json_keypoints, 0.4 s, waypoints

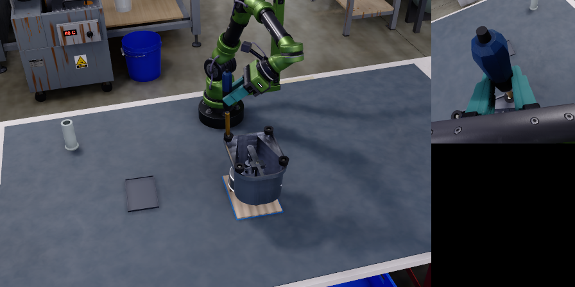R 380 -75 342, -20 -75 -63, -97 26 0, 28. Camera 1641 -423 1209, -76 19 -62, 25 97 -2
{"arm": {"points": [403.7, 14.4, 418.0, 402.8, -81.3, 341.8, 356.9, -69.1, 341.9]}}

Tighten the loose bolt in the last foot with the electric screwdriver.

{"arm": {"points": [404.0, 13.4, 416.8, 389.7, -78.9, 340.8, 370.1, -73.7, 340.9]}}
